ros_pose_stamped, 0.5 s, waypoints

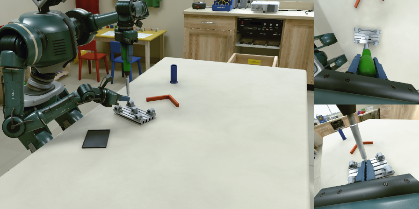R 397 17 105, 44 82 -37, 88 -48 0, 3. L 404 28 292, -1 0 -100, 87 -50 -1, 36. Base. Camera 1052 -1245 682, -34 85 -39, 93 37 -1
right_pose: {position: {x: 0.3974, y: 0.0165, z: 0.1052}, orientation: {x: -0.711, y: -0.423, z: -0.483, w: 0.287}}
right_gripper: {position: 0.0028}
left_pose: {position: {x: 0.4041, y: 0.0276, z: 0.2916}, orientation: {x: -0.865, y: -0.501, z: 0.006, w: 0.001}}
left_gripper: {position: 0.0362}
base: {forward: 0.0000, left: 0.0000, turn_left: 0.000}

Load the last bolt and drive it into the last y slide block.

right_pose: {position: {x: 0.3975, y: 0.0164, z: 0.1130}, orientation: {x: -0.699, y: -0.444, z: -0.474, w: 0.300}}
right_gripper: {position: 0.0000}
left_pose: {position: {x: 0.4039, y: 0.0278, z: 0.2929}, orientation: {x: -0.865, y: -0.501, z: 0.006, w: 0.001}}
left_gripper: {position: 0.0262}
